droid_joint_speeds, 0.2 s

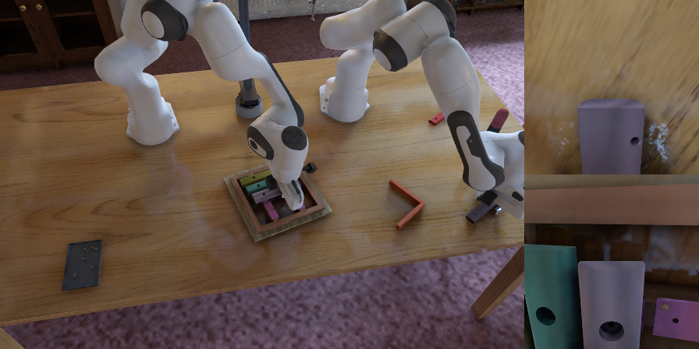R joints 47 31 0 120 10 39 113, 424 40 44, -20 -5 -98, 95 25 -20, 31. L joints 5 47 -35 111 45 37 58, 571 669 18, -1 0 -100, 88 48 -1, 50. Camera 1261 -161 1137, -63 11 -77, 16 99 0

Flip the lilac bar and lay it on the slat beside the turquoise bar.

[0.00, 0.01, 0.00, -0.01, 0.00, -0.01, 0.01, 0.43, 0.00, 0.01, 0.01, 0.00, 0.01, -0.01, 0.00, 0.37]
